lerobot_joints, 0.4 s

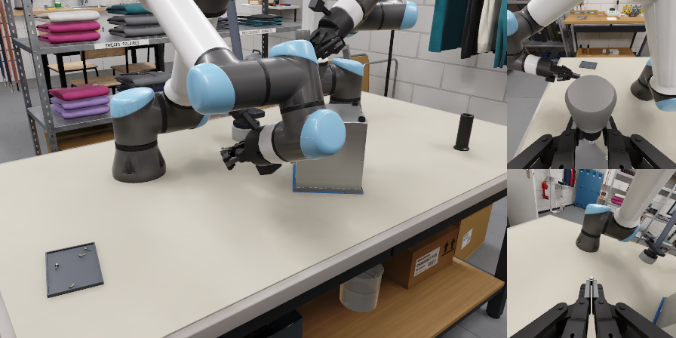R joints -7 32 83 48 99 -21, 471 -375 177, -92 -4 -39, -15 95 27, 2. L joints 28 2 115 151 43 -47, 392 -106 333, 0 -82 -57, -100 0 -1, 29. Camera 1220 -866 521, -74 54 -39, 59 81 0
{"right_j1.pos": -7.3, "right_j2.pos": 31.8, "right_j3.pos": 82.8, "right_j4.pos": 48.3, "right_j5.pos": 99.0, "right_j6.pos": -20.6, "right_grip.pos": 2, "left_j1.pos": 28.0, "left_j2.pos": 1.8, "left_j3.pos": 114.8, "left_j4.pos": 151.0, "left_j5.pos": 43.5, "left_j6.pos": -47.0, "left_grip.pos": 34}

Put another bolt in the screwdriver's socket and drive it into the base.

{"right_j1.pos": -4.4, "right_j2.pos": 37.4, "right_j3.pos": 77.0, "right_j4.pos": 36.4, "right_j5.pos": 87.8, "right_j6.pos": -7.7, "right_grip.pos": 0, "left_j1.pos": 28.0, "left_j2.pos": 1.8, "left_j3.pos": 114.7, "left_j4.pos": 150.4, "left_j5.pos": 43.7, "left_j6.pos": -47.1, "left_grip.pos": 22}
